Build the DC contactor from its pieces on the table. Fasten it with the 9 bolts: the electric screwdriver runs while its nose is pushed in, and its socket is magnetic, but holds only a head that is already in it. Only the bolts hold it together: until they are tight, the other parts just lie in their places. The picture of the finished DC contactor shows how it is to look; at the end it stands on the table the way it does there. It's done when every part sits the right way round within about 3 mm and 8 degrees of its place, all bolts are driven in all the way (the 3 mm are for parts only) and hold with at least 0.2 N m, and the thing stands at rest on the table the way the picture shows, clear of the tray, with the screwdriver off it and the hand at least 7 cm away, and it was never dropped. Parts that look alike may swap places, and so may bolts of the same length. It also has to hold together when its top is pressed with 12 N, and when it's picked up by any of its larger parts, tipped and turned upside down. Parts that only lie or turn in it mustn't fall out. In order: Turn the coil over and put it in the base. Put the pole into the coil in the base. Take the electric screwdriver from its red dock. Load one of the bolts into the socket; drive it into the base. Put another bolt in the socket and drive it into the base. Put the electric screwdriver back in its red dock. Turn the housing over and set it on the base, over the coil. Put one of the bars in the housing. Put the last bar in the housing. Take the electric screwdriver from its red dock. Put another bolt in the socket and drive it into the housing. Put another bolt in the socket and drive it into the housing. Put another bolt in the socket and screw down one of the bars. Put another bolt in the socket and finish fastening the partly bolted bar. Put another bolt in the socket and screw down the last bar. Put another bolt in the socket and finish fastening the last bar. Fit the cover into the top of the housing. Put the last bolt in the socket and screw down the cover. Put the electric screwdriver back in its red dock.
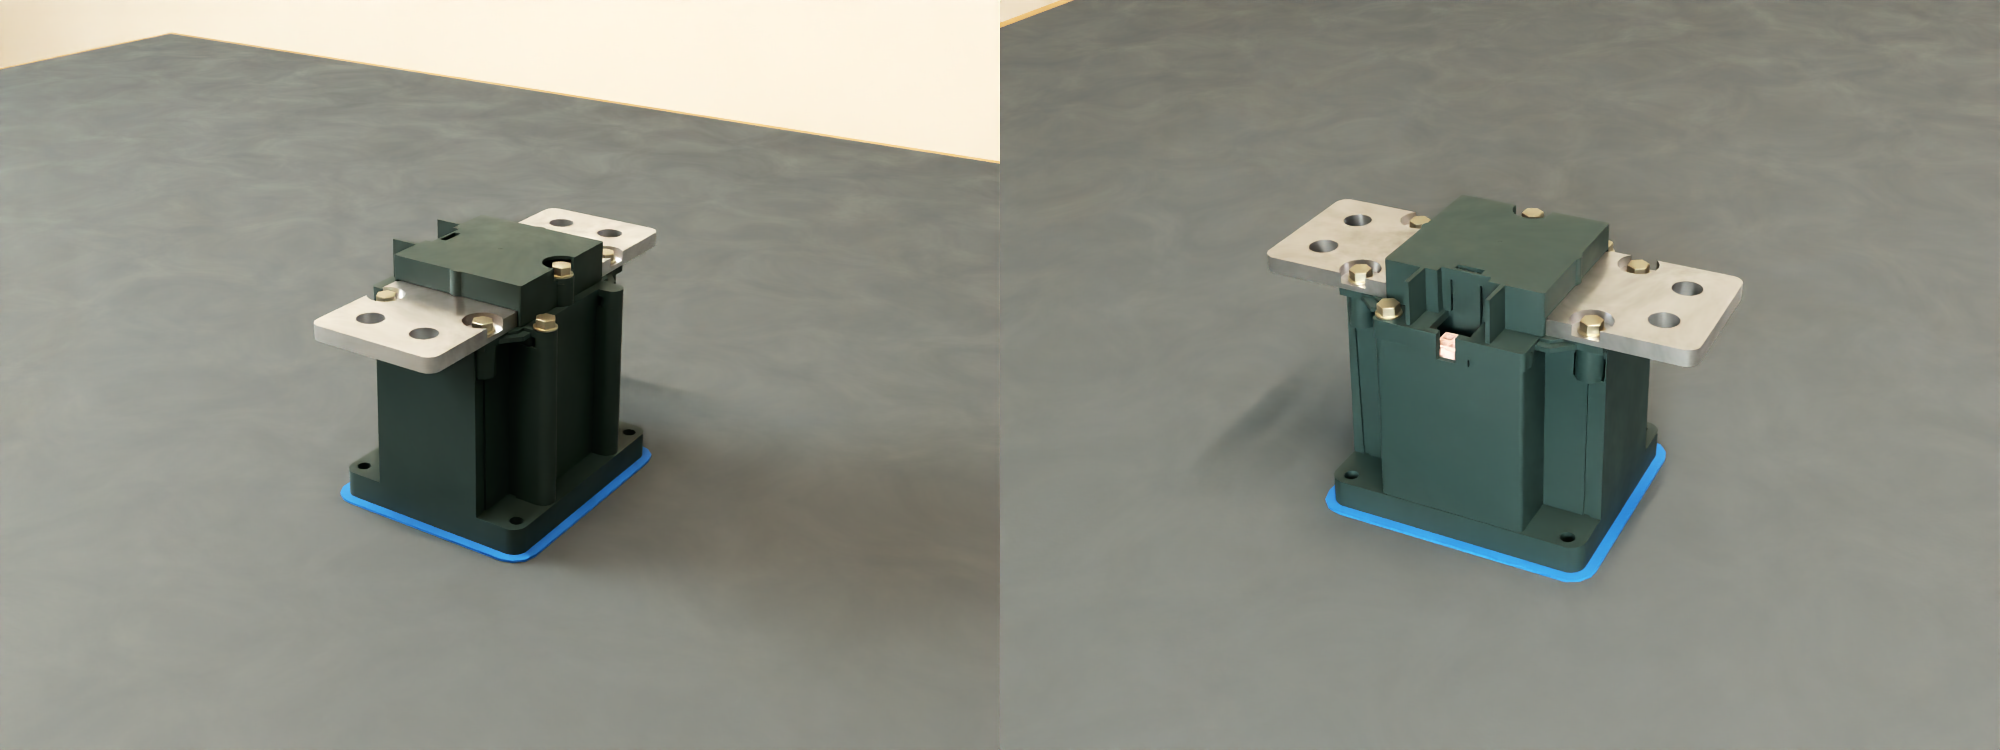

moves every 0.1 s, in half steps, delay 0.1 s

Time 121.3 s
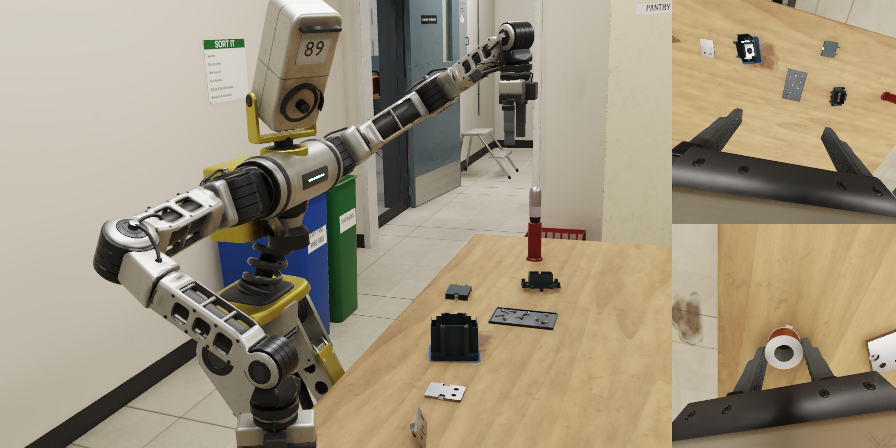C514 R471658477500600500600500502047e416569509 L595554634500600500543500590110e561531690

hold
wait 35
R500494500
R500482500
R507466505501502499500
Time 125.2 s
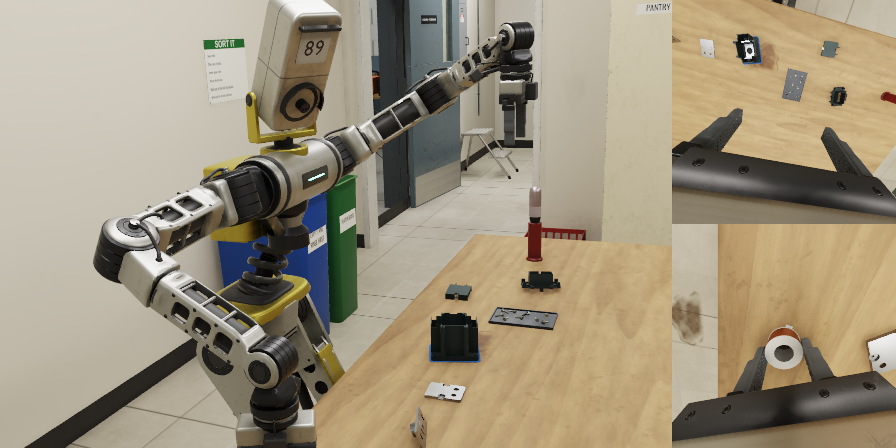C514 R471658477499600500600501502047e416569509 L595554634500600500543500590110e561531690

R519452518506504497500e493494504
R535448533514512495500
R550452546527522489500
R561458555539530486500
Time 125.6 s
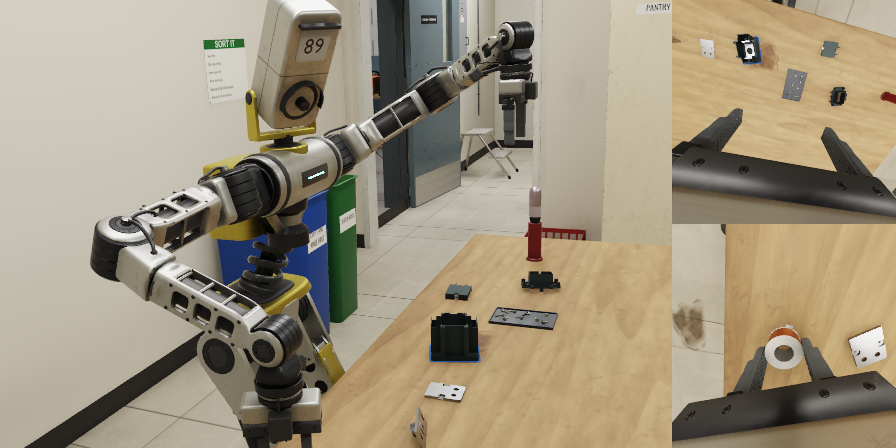C514 R475649481502600505600499497047e414568510 L595554634500600500543500590110e561530690

R564460558543532488500
R564462561547532489500e526498487 L497502497
R562464559549532491500 L494508487e495496494
R564464558548532494500 L486520470496500504500e493488495
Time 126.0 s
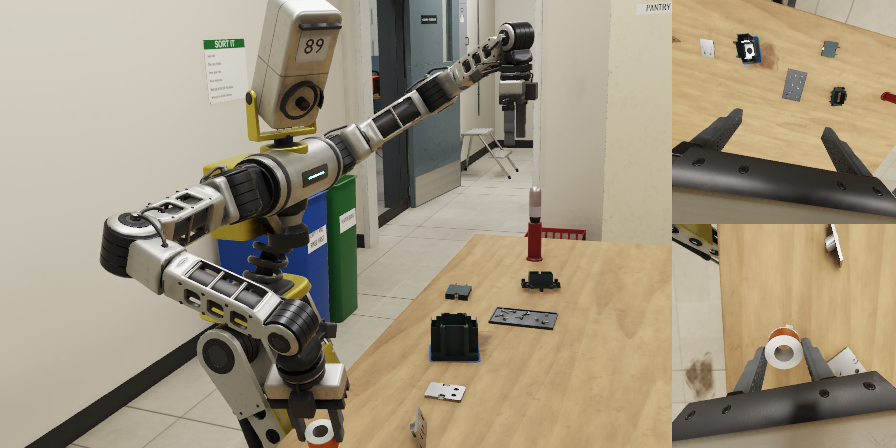C514 R488641493515593533596495473047e419567507 L595555634500600500543500590110e561531690

R564464558551530497500 L474536451488502511500e499494496
R564466558552528498500 L466552436481504518460
R563466557552526501500e540504488 L461560425473506524460
R563466557554524502500 L457562420468506527460e520544498
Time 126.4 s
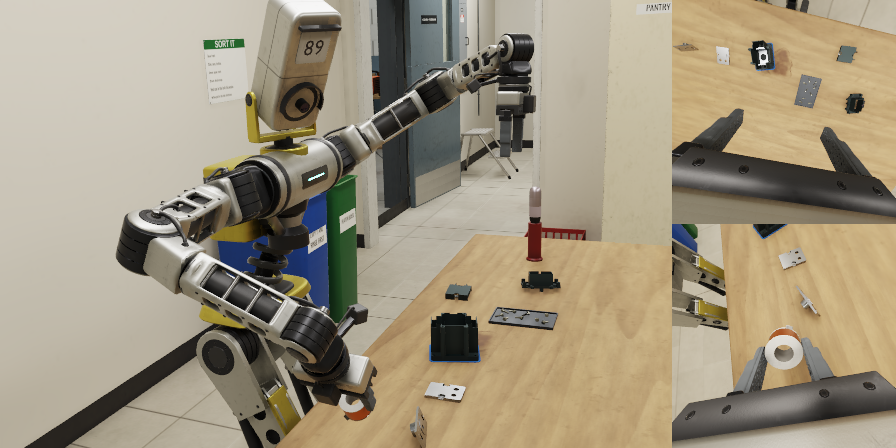C514 R501634506527575560588507452047e427565504 L590562624493599492544510589093e561531688

R562466559555522504500e544508489 L455562422466506528460
R562468559555520507500 L455560422465506527471e521550500
R561468558556518508500e548516494 L455562422465506527500
R561466555556514508500 L454558420465506527500e520558492
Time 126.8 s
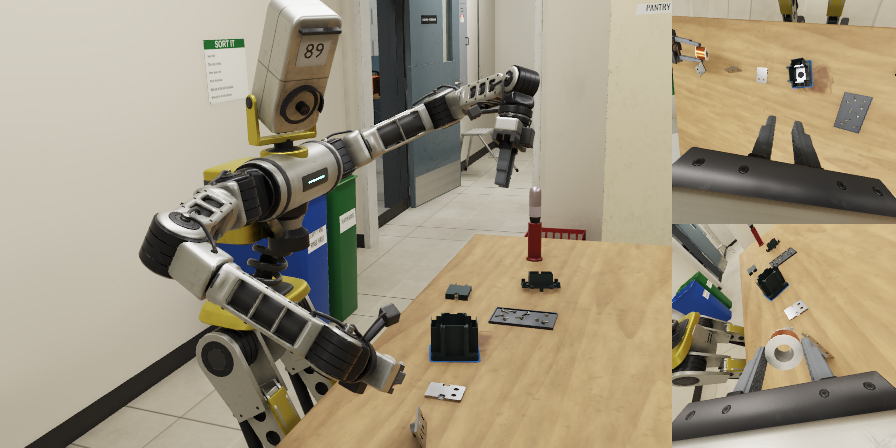C514 R515628519537548580578531445047e437566502 L581575607473591470543539581024e565542687

R558468552558510510500e552528498 L456562419465506527500
R561464552558508510500 L458558419465504527500e516564482
R558468552557506513500e555538504 L458562422465504527500
R561464552558502510500 L458554419463504525500
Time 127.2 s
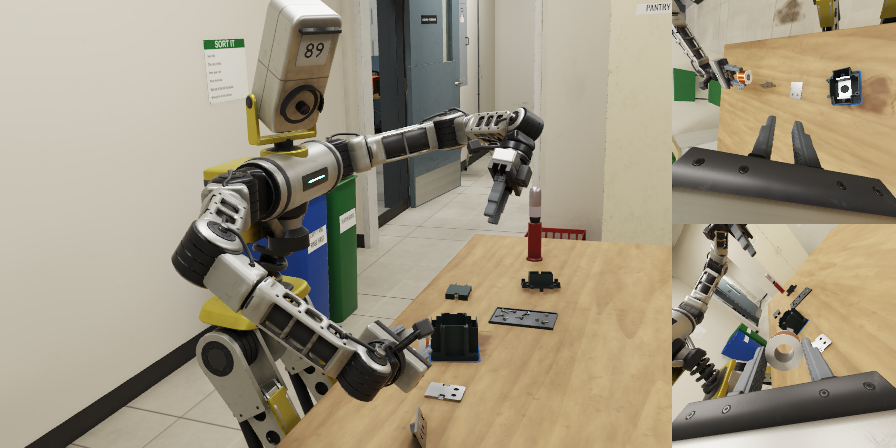C514 R528621530541515590570558458047e450570502 L571588590455574451535566567024e569555684

R556472552559498511500 L458560422463504525500
R559468549558496510500 L464554425466502523500
R559468549555494510500 L466550433472502517500e493568460
R557470548548492508500e563536524 L470540443481500512500
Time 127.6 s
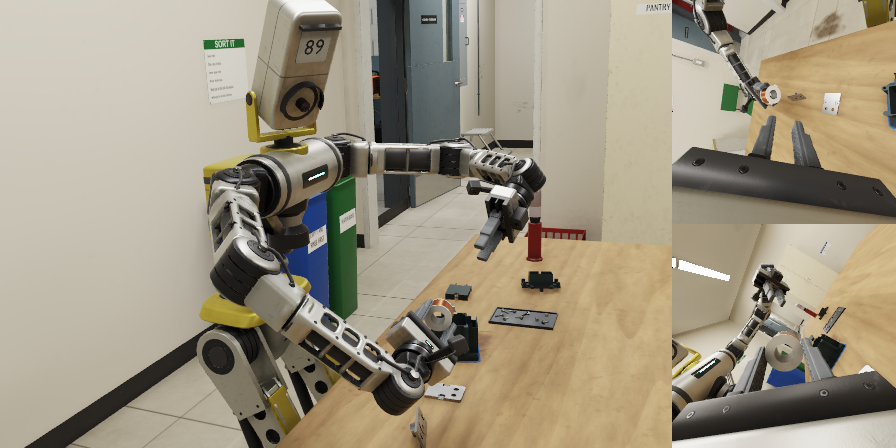C514 R540614542541480589565575487047e463580504 L563600573442550436523586546024e570572676

R552474545534494507500 L477530456490500507500
R542478537520496504500 L484520468
R527486527510498502500 L490512477
R515492513 L492508485
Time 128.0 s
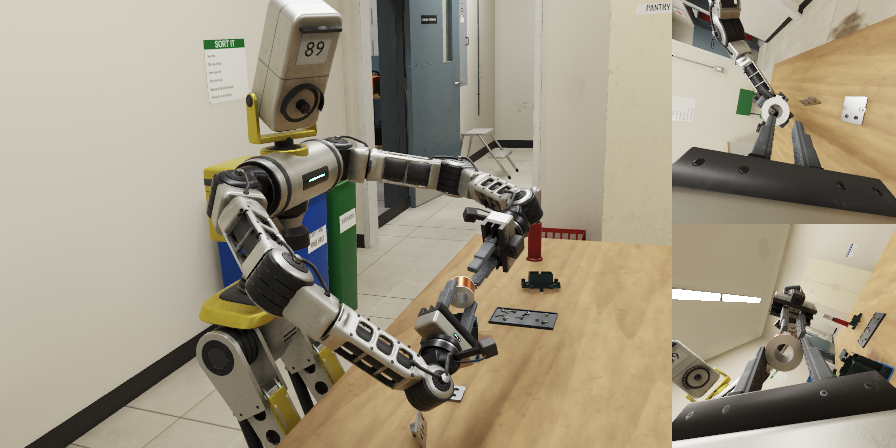C514 R552608551539459583561579511047e474586509 L558607563439540432518591538024e569580669

hold
R501498501
L500500500
hold
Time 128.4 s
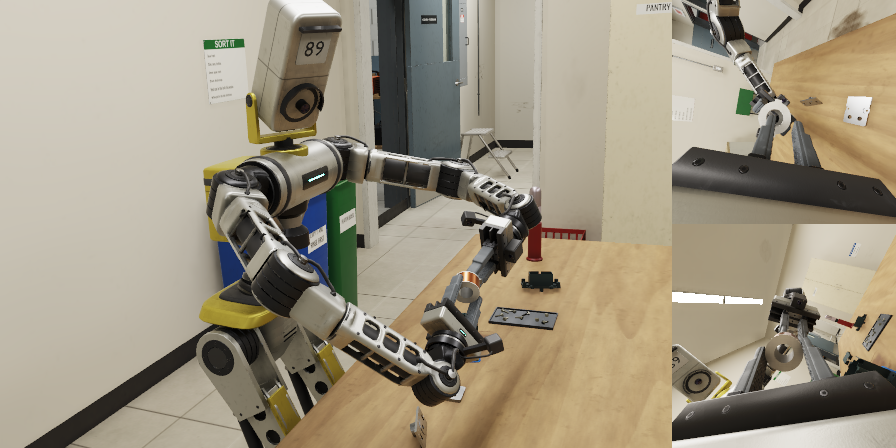C514 R554608553539458582560579512047e475586510 L557608561439541432518591538024e568581667

hold
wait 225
L499500501496494498500
L496502501490488498500
L494506503486482499500
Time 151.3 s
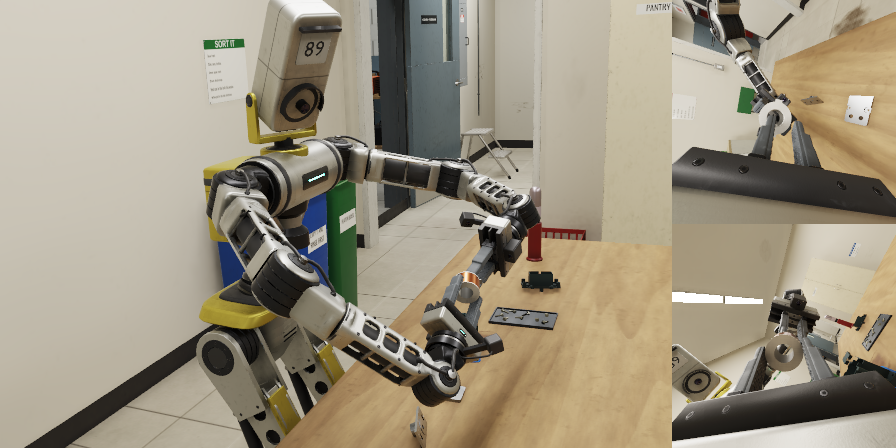C514 R553608553539458582560579512047e475586510 L557608561441540430518591537024e568581668

L491508502483480499500
L493506504485480498500
L493504504487482498500e491528535
L496502501492488500500
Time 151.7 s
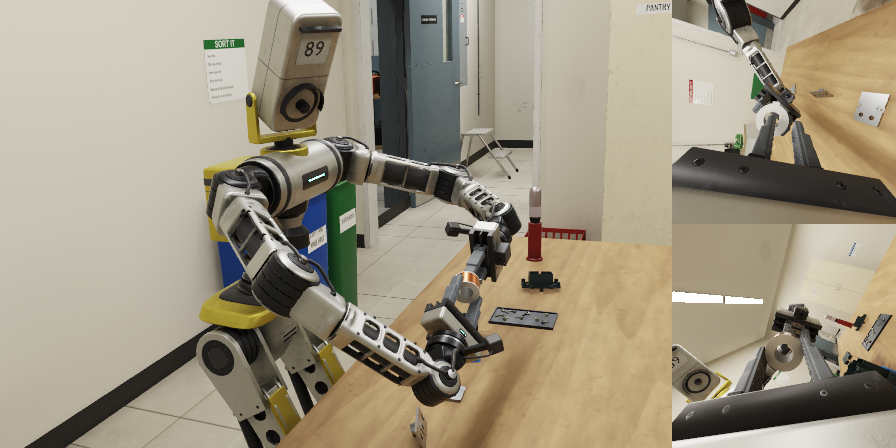C514 R553608553539458582560579512047e475586510 L555609562452532418514595528024e568586677

L499500501
hold
hold
hold
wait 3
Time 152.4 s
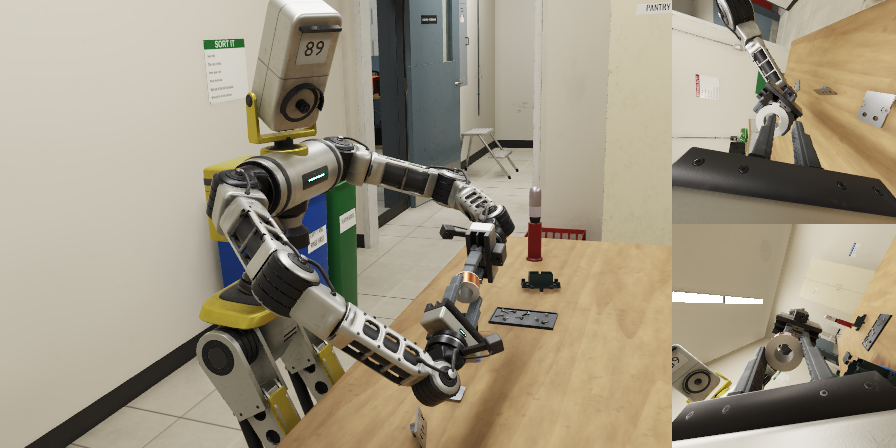C514 R553608553539458582560579512047e475586510 L555609562455530416513595526024e567589680

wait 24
L499502496
L496504490
L496504487
L498504489
L499502490
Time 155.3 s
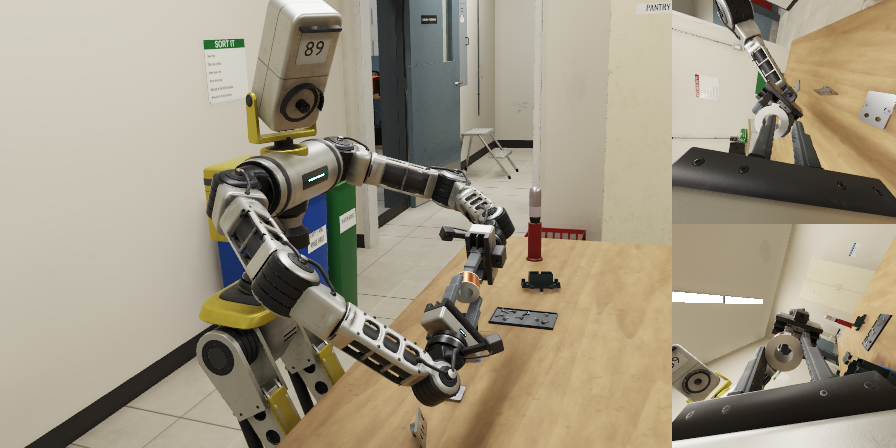C514 R553608553539458582560579512047e475586510 L554610560455530416513595526024e567589678

L500502492
L503502494499498499500
L504502496499496499500
L504500496497490497500
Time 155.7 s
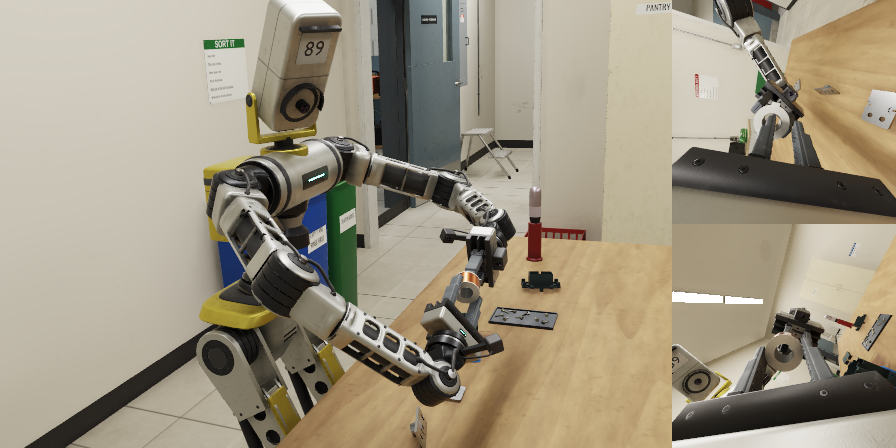C514 R554608553539458582560579512047e475586510 L554610559456530415514596526024e566590676

L503500494497484494500
L500502494497478494500
L499502493497478494500
L498502491497478494500
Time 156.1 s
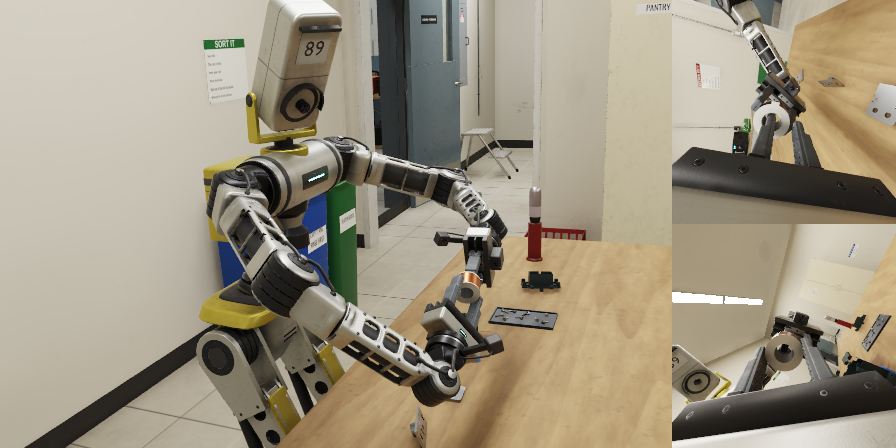C514 R554608553539458582560579512047e475586510 L555611558466529411514596526024e567588678

L499502493497480494500
L497500497497488497500
R499498501
hold
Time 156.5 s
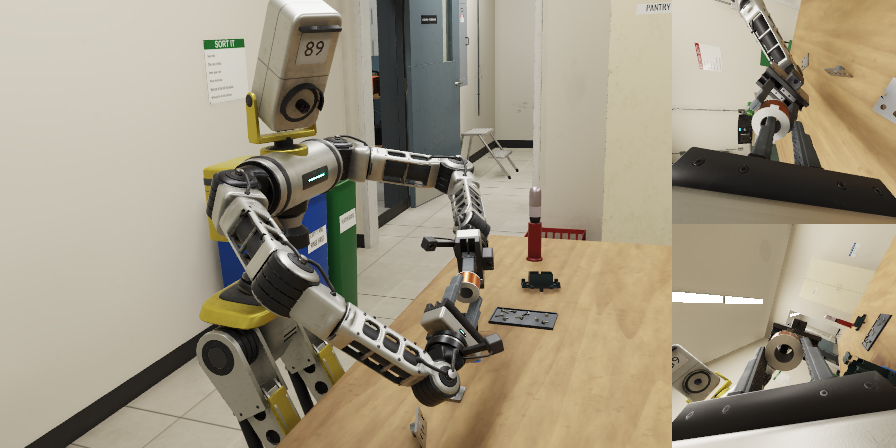C514 R553608553539458582560579512047e475586510 L555611556480528406514596526024e569580678

L497498500501500499489
hold
L500498500500500500500
hold
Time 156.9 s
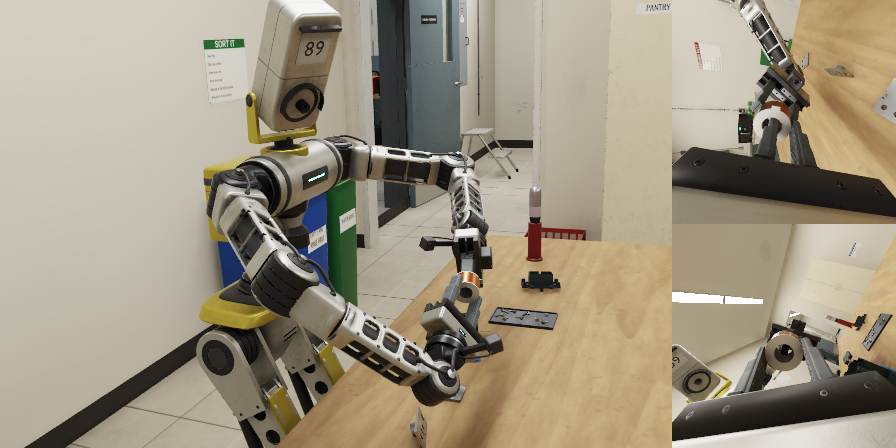C514 R553608553539458582560579512047e475586510 L554610556480529406514595526017e569578678

hold
hold
L500500500500500500506
hold
hold
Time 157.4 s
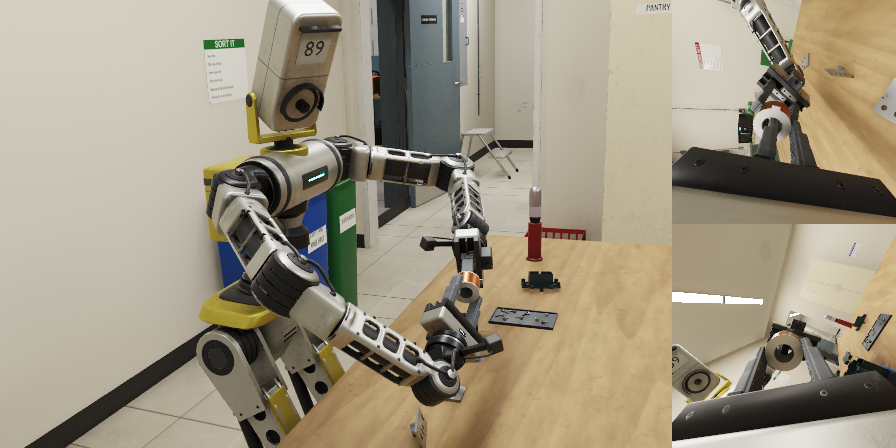C514 R553608553539458582560579512047e475586510 L554611556480528406514596526017e569579678

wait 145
R500500500500500500516
hold
hold
hold
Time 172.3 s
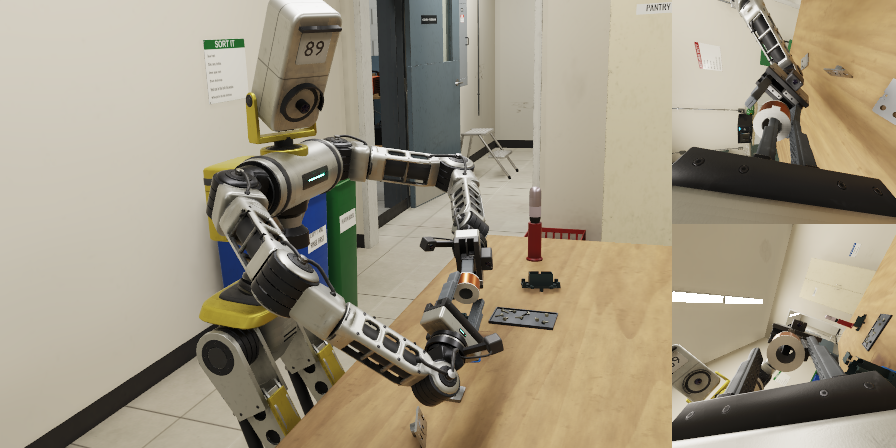C514 R553608553539458582560579512063e475586510 L554611556480529406514595526017e569579678

R497502497 L500498500
R494508487
R487514474 L503496503500500500500
R481518461 L508490512503500500500
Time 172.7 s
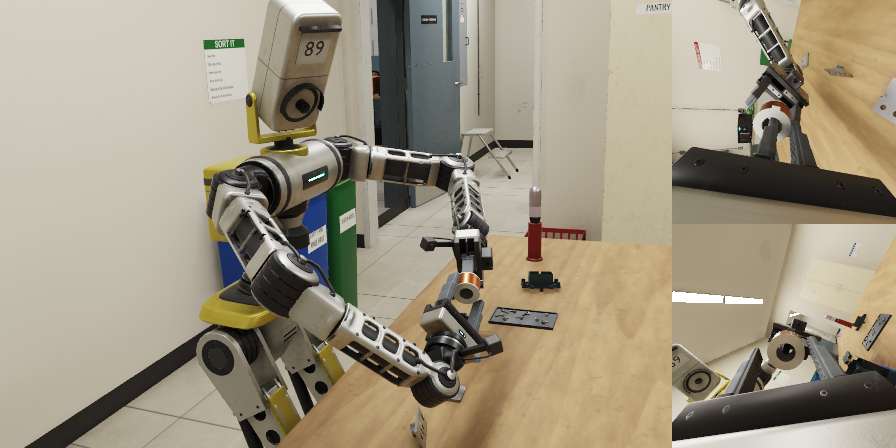C514 R553608552539458582560579512063e475587510 L554611556480529406514595526017e569579678

R474512453496502501500 L519482521510500499500
R470494455487508506500e460466477 L534474528524498497500
R468474459474514513500 L541474539536496495500
R466460463461518519500 L536492557544496492500
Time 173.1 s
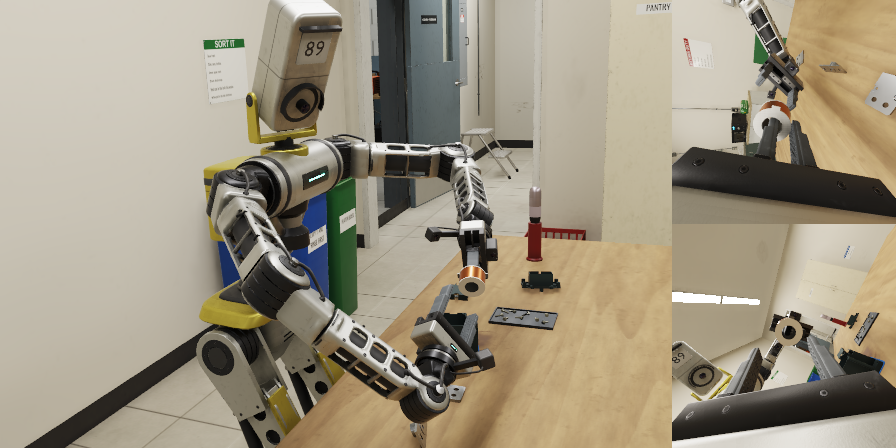C514 R548610543542462583559581507063e470585507 L558608560480538409515592535017e570569680

R463456469452522522535 L521516573550496492500
R460456474451522523500 L509534584554494491500
R456468475451520523500 L496548588559494490500e468394480
R452490477455518522500 L488554587559494490500
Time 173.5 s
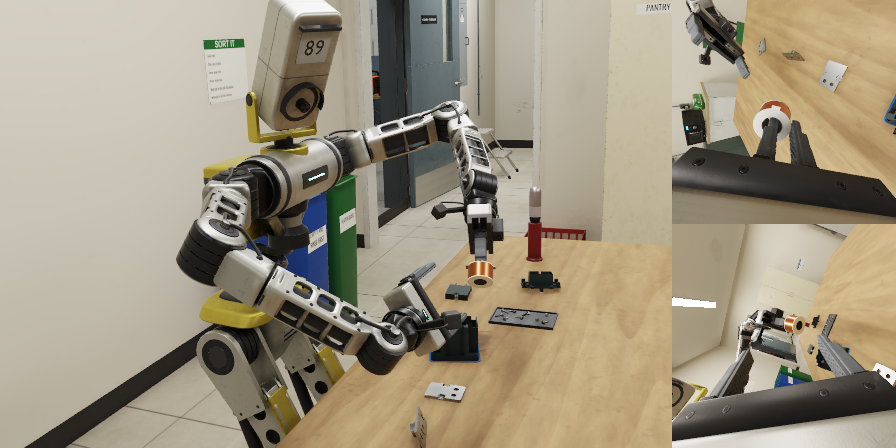C514 R540601536558497582544585472099e446568501 L564610575486568428518573566017e567545681

R451520479457516521500 L482556587559492490500e475442463
R457552482454516523500 L481560585560492489500e487476465
R464574484449516525500 L479562581557492488500e498498462
R472586485448516526500 L480562576554494488500e503514456
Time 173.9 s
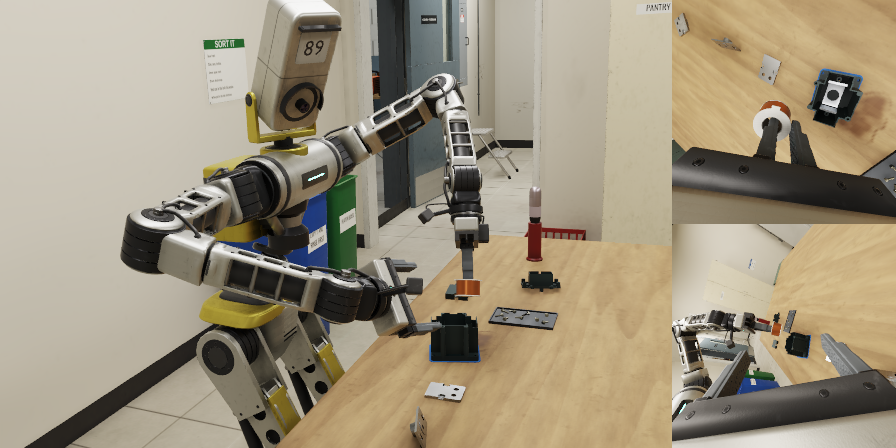C514 R530605531565533568525576439098e426565505 L560622593496593463517537591017e562531673

R479588486449516527500 L480558564546496491500e509526459
R484586488452516528500 L484552542527498494500e512536475
R485582487452514528500 L489544524511498498500e515540492
R487580485452512528500 L492540510e516544499
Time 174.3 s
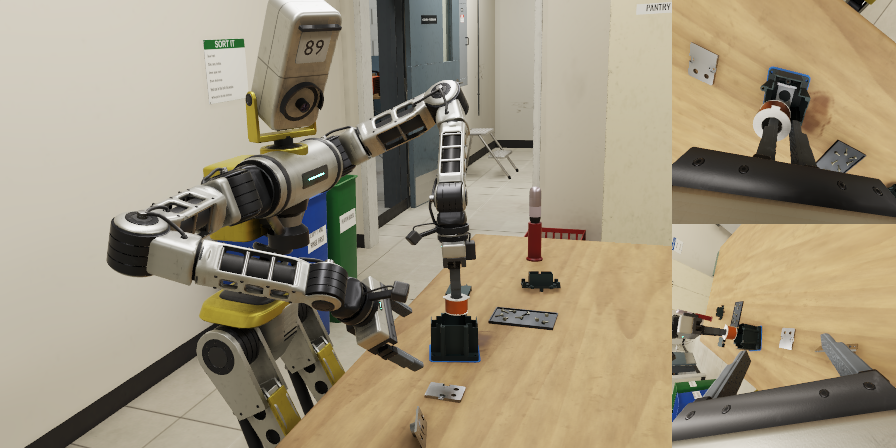C514 R525623528562566542504551414098e422566506 L557635606503600494515505599017e564536666

R489578485453512529500 L497536503e515544502
R494578484453512529500e567496482 L500532500500500500500e513540502
R496578484455512528500 L500524500
R503568489467510520500 L499512499e504518502
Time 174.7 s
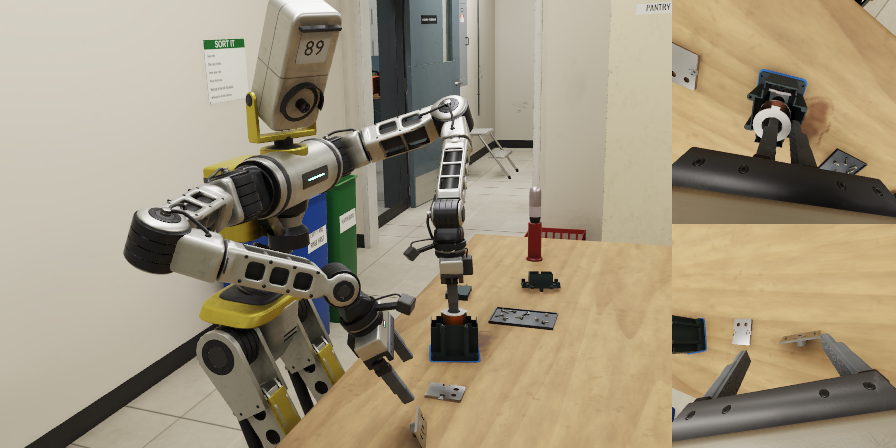C514 R523639526548587511489518402098e432565503 L556643608504600496514503599017e567545666

R510554491481506509500
R510538493493502504500
R507524496
R504512499
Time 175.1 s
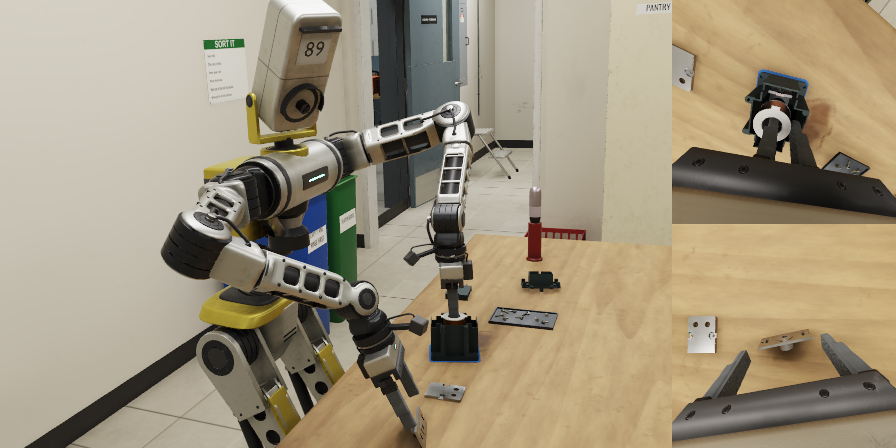C514 R524652524540591494484500401098e445567501 L556645607504600496514503599017e567547666

hold
hold
hold
hold
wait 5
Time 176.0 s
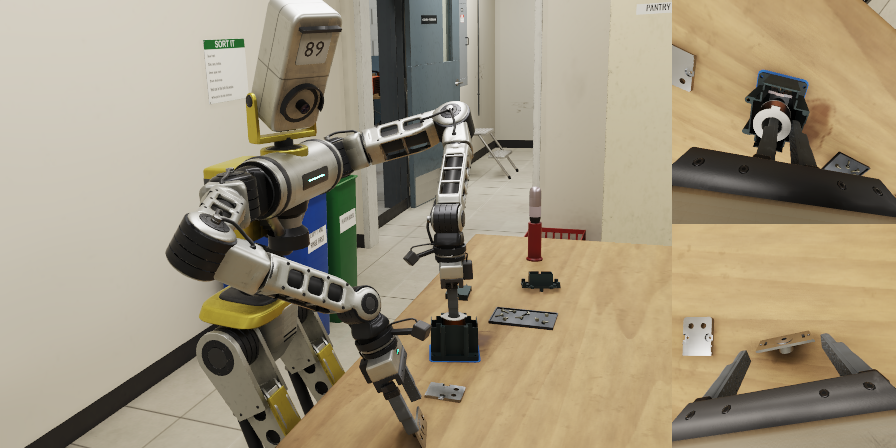C514 R525653524540591494484500401098e446567501 L556644607503600496514503599017e567547666

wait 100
R501502499 L500500500
R504512499 L500508500
R508522500 L500518500e506524503
R510526499 L500526500e510538508
R511526498e517520501 L500528500499502501500
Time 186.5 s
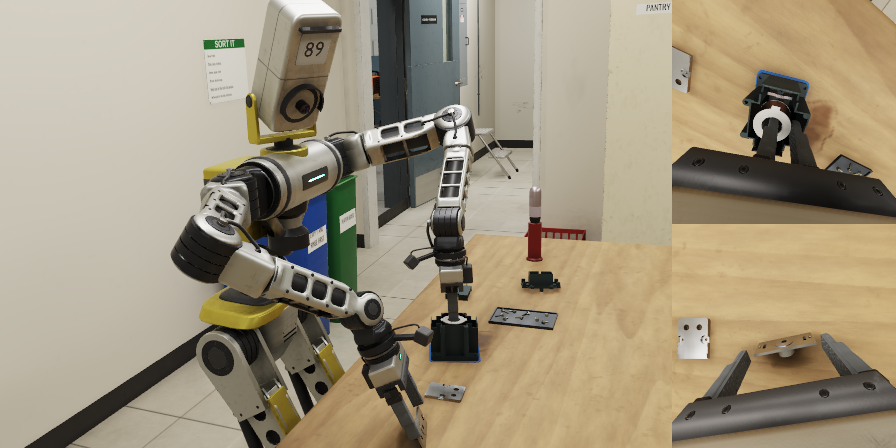C514 R526656524540591494484500401098e448568501 L556647608504600497514503599017e568549666

R510524499 L499524499
R507520499 L500520500
R504508499 L500512500
L500512503
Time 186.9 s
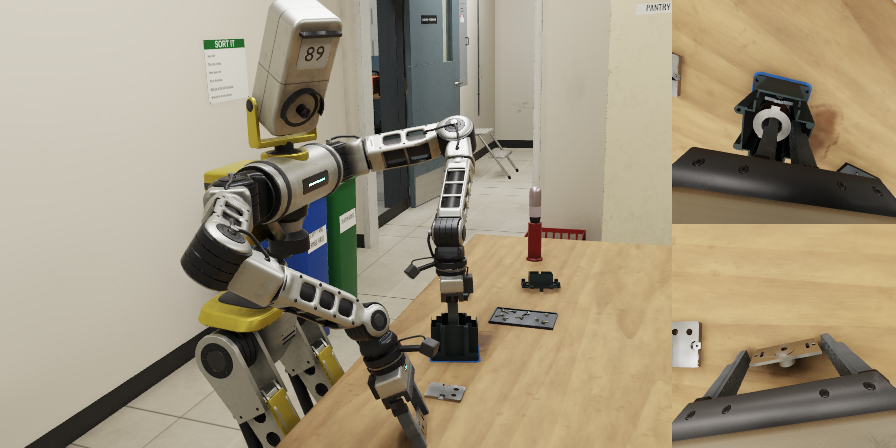C514 R528661523540591494484500401098e451571501 L556653607503600496515503599017e569556667

L500510500e505518506
Re501502501 L500510500
L501508501
L500506500
